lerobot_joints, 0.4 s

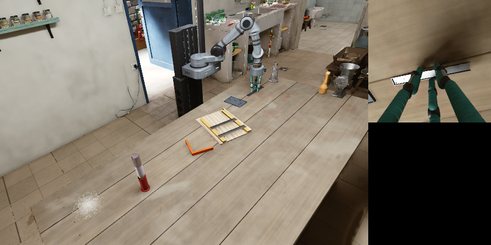R joints -43 17 39 127 -4 16 -5, 445 237 775, 1 0 -100, -46 89 0, 34. Torso joints 709. Base. Camera 1295 -1214 1657, -64 51 -58, 67 73 -10
{"j1.pos": -42.6, "j2.pos": 16.7, "j3.pos": 38.8, "j4.pos": 127.2, "j5.pos": -4.0, "j6.pos": 15.7, "j7.pos": -5.2, "grip.pos": 26, "t1.pos": 708.7, "forward.pos": 0.0, "left.pos": 0.0, "turn_left.pos": 0.0}

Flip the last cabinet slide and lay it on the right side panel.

{"j1.pos": -42.2, "j2.pos": 16.1, "j3.pos": 34.7, "j4.pos": 127.5, "j5.pos": -5.1, "j6.pos": 20.2, "j7.pos": -6.1, "grip.pos": 19, "t1.pos": 708.8, "forward.pos": 0.0, "left.pos": -0.1, "turn_left.pos": 0.0}
